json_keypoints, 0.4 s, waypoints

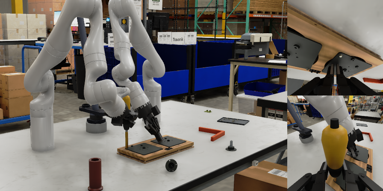R 364 -140 911, -44 76 -48, 86 50 0, 31. L 392 18 813, 44 25 -87, -49 87 0, 5. Camera 1469 -1156 1275, -69 70 -18, 71 71 1
{"right": {"points": [416.7, -231.0, 969.2, 342.0, -152.9, 911.1, 385.9, -127.4, 911.3]}, "left": {"points": [340.0, -11.5, 916.4, 386.2, 29.1, 812.6, 398.5, 7.2, 812.6]}}

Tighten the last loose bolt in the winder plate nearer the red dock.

{"right": {"points": [416.6, -231.7, 965.2, 355.3, -146.3, 906.4, 372.6, -136.3, 906.3]}, "left": {"points": [339.5, -9.9, 908.7, 384.7, 31.8, 804.8, 397.9, 8.3, 804.6]}}
